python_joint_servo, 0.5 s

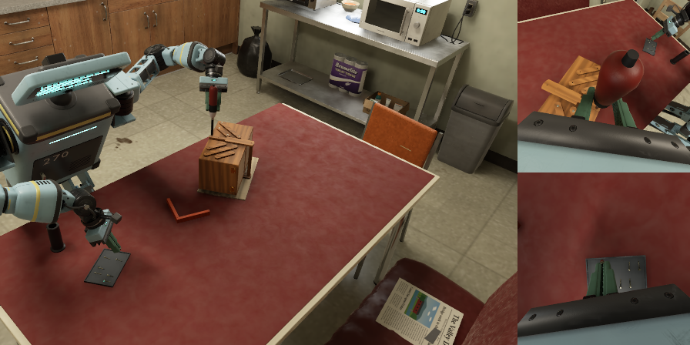R joints 136 33 -118 113 79 -48 -137, 512 -83 82, 27 28 -92, 67 -74 -3, 2. L joints 107 123 -61 112 139 -74 -51, 322 509 315, 52 -49 -70, -68 -73 0, 33. Torso joints 358. Base. Camera 1482 -586 1174, -51 63 -59, 73 68 8
right.servo_j([2.367, 0.571, -2.064, 1.973, 1.383, -0.833, -2.391])
right.gripper.move(0.002)
left.servo_j([1.865, 2.140, -1.057, 1.952, 2.426, -1.288, -0.891])
left.gripper.move(0.033)
torso.move(0.358)
base.move(0.000, 0.000, 0.000)

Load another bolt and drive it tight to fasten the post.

right.servo_j([2.199, 0.444, -1.893, 2.041, 0.737, -0.799, -1.887])
right.gripper.move(0.000)
left.servo_j([1.870, 2.146, -1.062, 1.954, 2.428, -1.287, -0.898])
left.gripper.move(0.023)
